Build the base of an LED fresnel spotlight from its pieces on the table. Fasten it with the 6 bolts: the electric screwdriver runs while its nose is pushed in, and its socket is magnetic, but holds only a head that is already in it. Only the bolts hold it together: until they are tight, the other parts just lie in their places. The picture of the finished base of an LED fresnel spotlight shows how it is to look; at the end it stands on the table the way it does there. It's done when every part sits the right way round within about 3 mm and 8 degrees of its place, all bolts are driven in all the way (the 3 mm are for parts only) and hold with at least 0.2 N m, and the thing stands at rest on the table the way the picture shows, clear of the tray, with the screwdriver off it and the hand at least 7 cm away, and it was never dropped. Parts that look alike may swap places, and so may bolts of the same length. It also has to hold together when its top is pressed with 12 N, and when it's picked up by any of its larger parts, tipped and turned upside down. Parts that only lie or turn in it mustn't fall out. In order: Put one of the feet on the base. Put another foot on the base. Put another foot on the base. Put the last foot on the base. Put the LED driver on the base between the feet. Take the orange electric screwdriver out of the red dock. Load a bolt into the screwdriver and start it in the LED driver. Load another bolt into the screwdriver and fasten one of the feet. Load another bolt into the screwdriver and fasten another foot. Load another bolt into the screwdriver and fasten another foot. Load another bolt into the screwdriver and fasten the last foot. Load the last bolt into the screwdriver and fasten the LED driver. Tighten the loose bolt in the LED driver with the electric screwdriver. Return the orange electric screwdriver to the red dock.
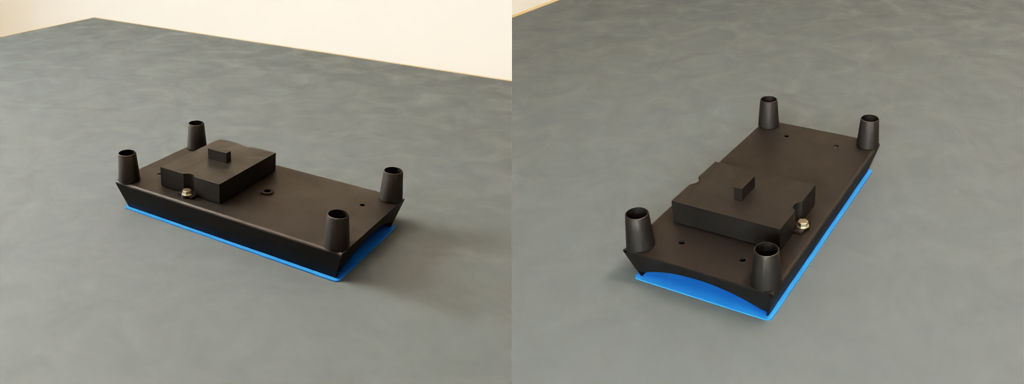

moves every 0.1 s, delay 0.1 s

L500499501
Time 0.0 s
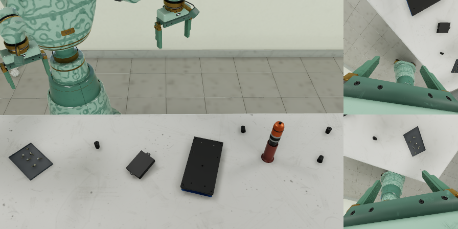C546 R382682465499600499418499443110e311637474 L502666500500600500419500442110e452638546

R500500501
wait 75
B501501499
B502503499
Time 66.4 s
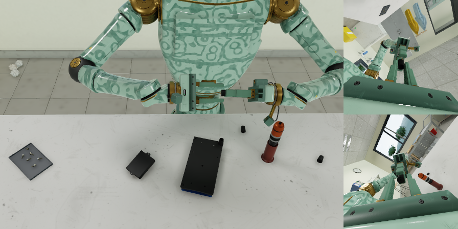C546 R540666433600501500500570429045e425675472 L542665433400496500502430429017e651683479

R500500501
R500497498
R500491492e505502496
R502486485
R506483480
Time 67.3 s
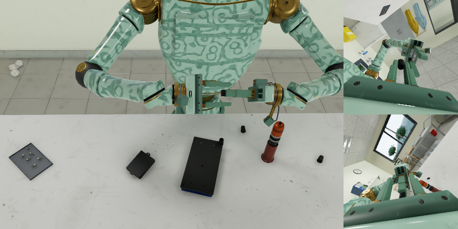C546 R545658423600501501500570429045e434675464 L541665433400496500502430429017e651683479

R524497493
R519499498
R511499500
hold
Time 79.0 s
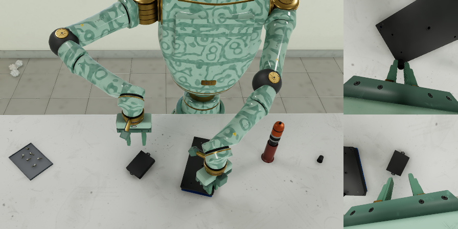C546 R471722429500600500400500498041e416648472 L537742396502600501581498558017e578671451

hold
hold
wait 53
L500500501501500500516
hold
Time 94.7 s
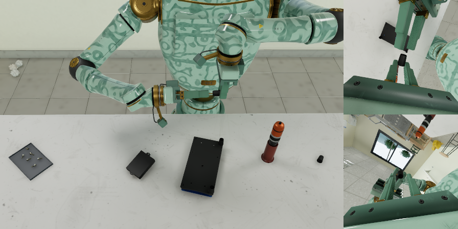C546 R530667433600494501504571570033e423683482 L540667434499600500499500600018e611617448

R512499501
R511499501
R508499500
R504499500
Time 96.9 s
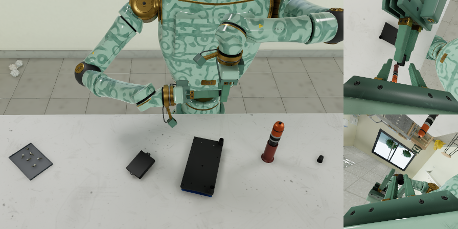C546 R536666433600493500505571570017e427685479 L540667435499600500499500600045e611617448

L512485500500500508500
L507482500500500519500
L499485499500500528500
L490489498500500534500
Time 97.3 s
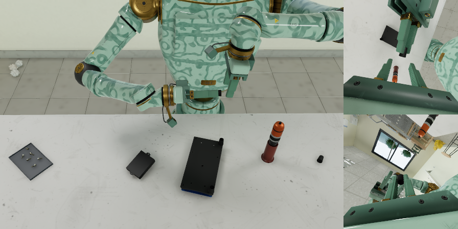C546 R536666433600493500505571570017e427685479 L543662434486599500499500600045e621618449

L484492497500500536500
L483492497500500537500e528561509
L484490498500500537500
L485489498500500538500
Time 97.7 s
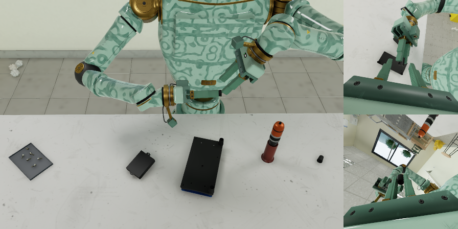C546 R536666433600493500505571570017e427685479 L538657433437578499499500600045e637641452

L486488498500500538500
L486488498500500538500
L484488498500500535500
L481489498500500531500
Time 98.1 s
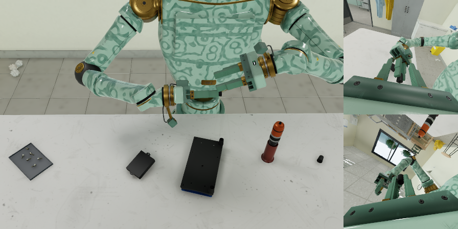C546 R536666433600493500505571570017e427685479 L532652432406533499499500600045e641667460

L481493499500500522500
L483497500500499511500
L488499501
L495499502500500501500
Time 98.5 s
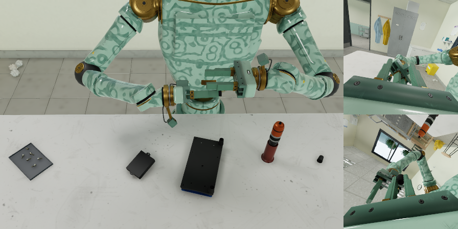C546 R536666433600493500505571570017e427685479 L524649431400501499499500600045e633684464

hold
hold
L500500500
hold
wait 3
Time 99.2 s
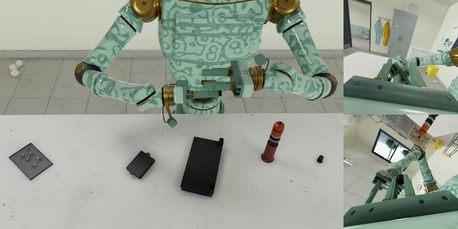C546 R536666433600493500505571570017e427685479 L523649431400500499499500600045e631685464

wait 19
R499500500 L501499501
R492502500500500501500 L507500501
R484505499499500504500 L516500501
R481514496497500514500 L529501502500500499500
R481524492494499525500 L539504502498500496500
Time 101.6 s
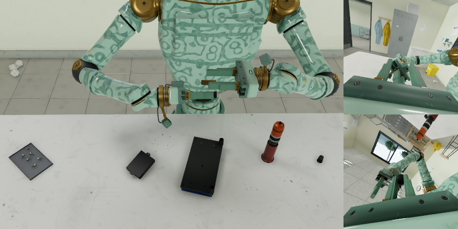C546 R532668432600498500501572569017e425684480 L528650431400500498498500600045e634685466

R485529489493498532500 L545511502496500490500
R489530487493498534500 L546518501494500485503
R490531487492497535500 L546526500492501479500
R491531486492496535500 L545533501490501473500
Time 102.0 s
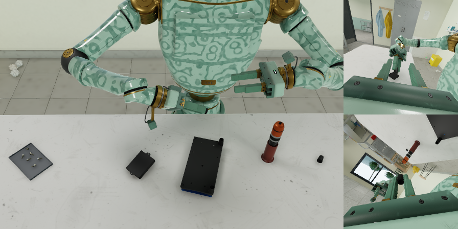C546 R526681427590544500465571561017e420668474 L548656432402518497498507600048e649680474

R491530485491494534500 L544536501489502469495
R490529485490492533500 L543538501489503467500
R490529485489488530500 L544537501488505467500
R490529484489483529500 L546537500488507467500
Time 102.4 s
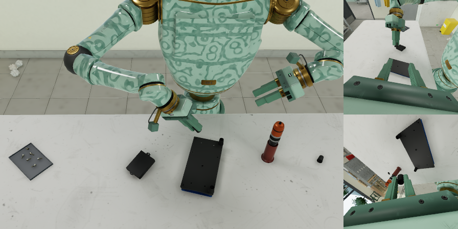C546 R521695420557582499427552545017e428658462 L567672432419559494509522597043e660668479

R491528485490478526500 L545535500487510469500
R491527485490475523500 L546533500487513471500
R493526486491472518500 L545532500487517473500
R495525487493469514500 L544531500487520475503
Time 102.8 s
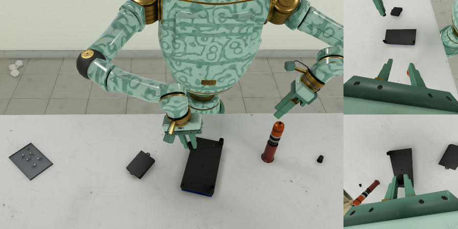C546 R517707413524597498403524509017e440654452 L588687432451586490536531588043e665661483

R496525487495467512500 L542531501489523477500
R495525487495467510500 L540529502490526479495
R494527487497467509500 L538527501491528481500
R493529488498467509500 L536526501492529483500
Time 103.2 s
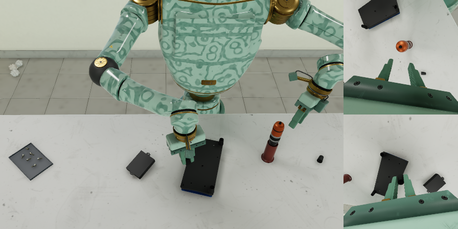C546 R514719406507600498408505460017e450658449 L606701432477596488574526562041e667661488

R495531491499472507500 L535525501494531485500
R497531494499479505500 L535524502495532487500
R499525497500488503500 L532523502496532488500
R501517500 L530523502497532489503
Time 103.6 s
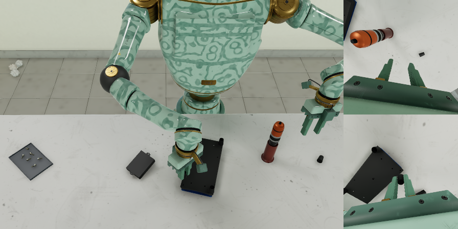C546 R512732402497600498429496429017e457665448 L622712432492599486598511518041e670662495

R501508501 L530524501498532489500
L531526501499532488496
R500500501 L530528502500531489500
L527531502500528490500
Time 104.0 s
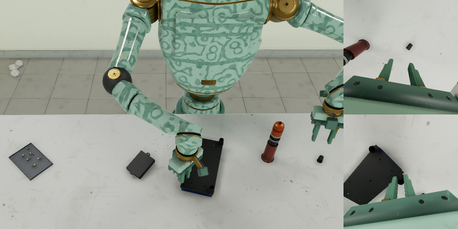C546 R512735402497600498430496428017e459668448 L635723432502599486595494469041e672662501

L520531501500521492500
L512529500500514495500
L506522500500507498500
L502515501
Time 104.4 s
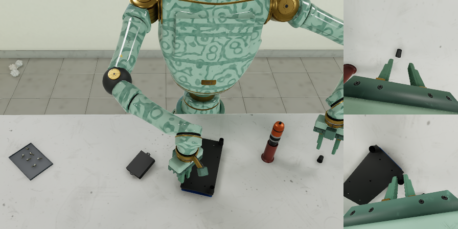C546 R512735402497600498430496428017e459668448 L643736432507599485581486443041e671665503

L500507501
hold
hold
hold
hold
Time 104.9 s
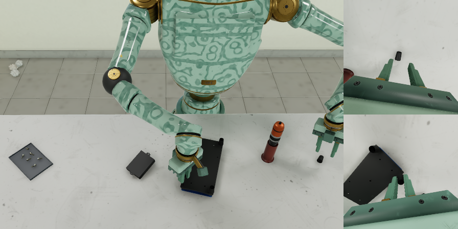C546 R512735402497600498430496428017e459668448 L643739432507599485581486443041e671667503

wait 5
R501504500
R501512500
R501515500
R501513500
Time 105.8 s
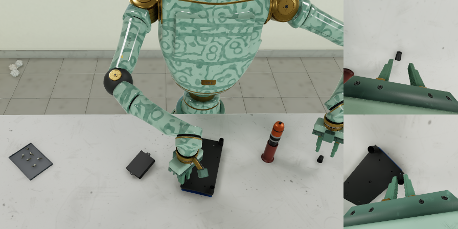C546 R512737402497600498430496428017e459669449 L643739432507599485581486443041e671667503

R500509500
R499506500
R499503501
R499502501
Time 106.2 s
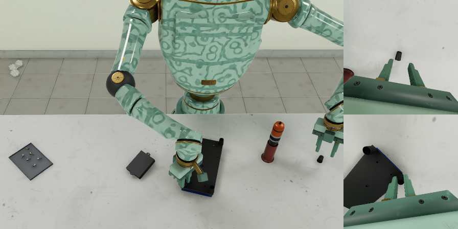C546 R512742402497600498430496428017e461671449 L643739432507599485581486443041e671667503

hold
hold
hold
hold
hold
hold
hold
hold
hold
R499503501
hold
R499503501500500500500
R499503500
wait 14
R498503500
hold
R498503501
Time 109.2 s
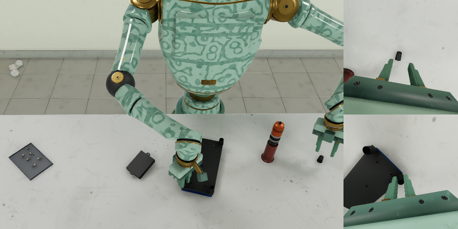C546 R512742402497600498431496428017e461672449 L643739432507599485581486443041e671667503

hold
R498503500
hold
R499501499
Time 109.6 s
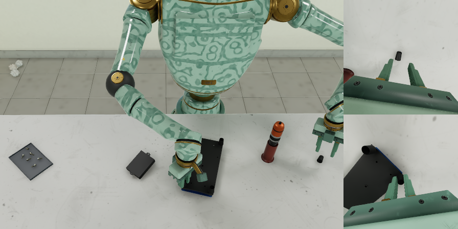C546 R512742402497600498431497428017e460672450 L643739432507599485581486443041e671667503

R499501500
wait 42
L500500500500501500496
L498504498503500501500
L496510496507499503493
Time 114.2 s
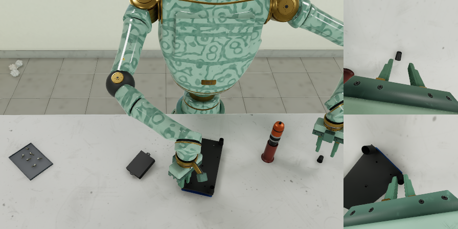C546 R512742402497600498431496428017e460672450 L643739432507599485581486443041e671667503

L495514495510500505500
L495516496510500505500
L497516497506500503500
L499514498503500501500
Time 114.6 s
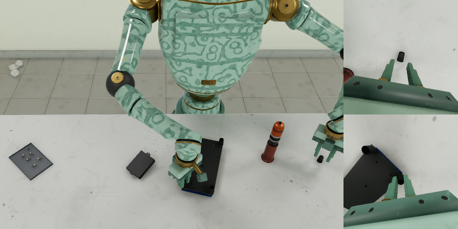C546 R512742402497600498431496428017e460672450 L641745430501600498582498442034e666673497

L500511500
L500508500
L500505501
hold
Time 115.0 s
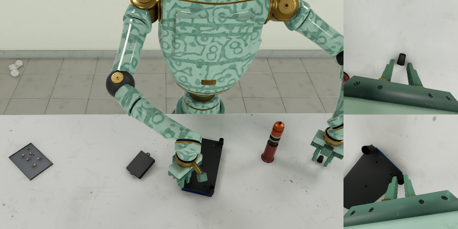C546 R512742402497600498431496428017e460672450 L641750429499600501582501442034e664676496

L500500500
L500500500500500500466
hold
hold
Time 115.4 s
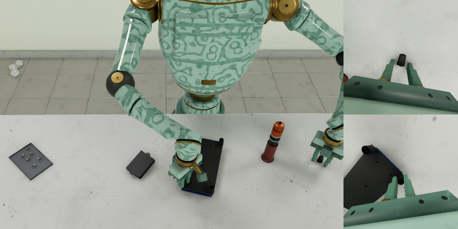C546 R512742402497600498431496428017e460672450 L641751429500600501582501442028e664676496

hold
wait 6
R499502500500500500516
hold
hold
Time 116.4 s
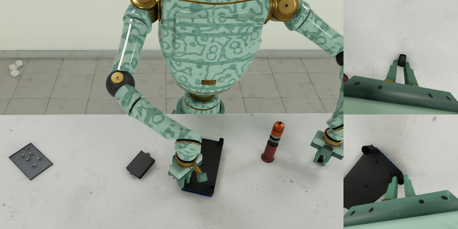C546 R512742402497600498431496428017e460672450 L641751430499600501582501442019e664676496

hold
hold
R500493501 L500493500
R500485500 L500484500
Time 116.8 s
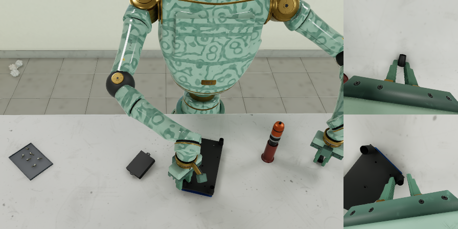C546 R512743402497600498431496428033e461672450 L641751429499600501582501442019e664676496

R500475502500506499500 L496473501500497500500
R500468507500515496500 L490463501500493500500
R500466511500523493500 L481458501500487500500
R500468514502530491500 L471460502500481500500
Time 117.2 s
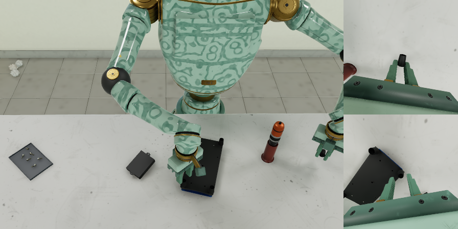C546 R512733403500600498423498436033e456667449 L640740430500600500584500446019e667671496

R500470515504534490500 L467461502501478500500
R500470515505535490500 L466460502501476500500
R502471516506534489500 L467461502501476500500
R504470517507533486500 L466461502501476500500
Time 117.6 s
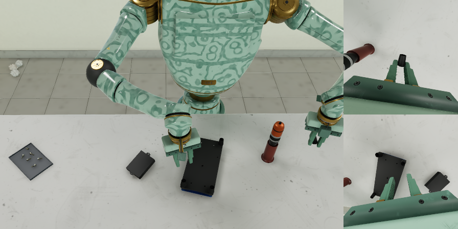C546 R512720409513599498403512479033e445661451 L626722431500600500597500476019e667667491

R504469518509530482500 L465461502500476500500
R503467518511528478500 L463460502500475500500
R503466519512524475500 L461461502501474501500
R505464518512519471500 L461463502501474501500
